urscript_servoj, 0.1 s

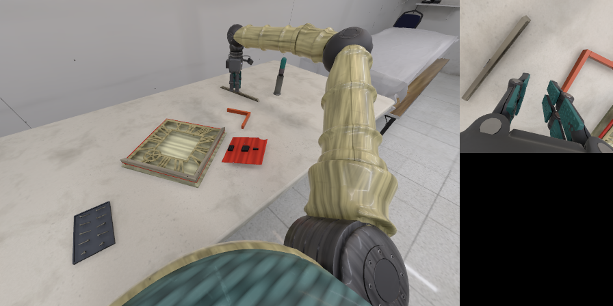R joints 125 54 46 68 -66 -85 -35, 831 -618 865, 0 1 -100, -64 77 1, 36. Torso joints 414. Base. Head -37 45. Camera 115 -50 1265, 57 -42 -71, -60 -80 0
servoj([2.1821, 0.9446, 0.8009, 1.1885, -1.1514, -1.4781, -0.6080])
rq_move(173)
set_torso([0.414])
set_base([0.000, 0.000, 0.0000])
set_head([-0.6389, 0.7845])

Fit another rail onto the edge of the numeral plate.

servoj([2.1517, 0.9350, 0.7994, 1.0875, -1.1496, -1.4859, -0.5269])
set_torso([0.413])
set_base([0.000, 0.000, -0.0003])
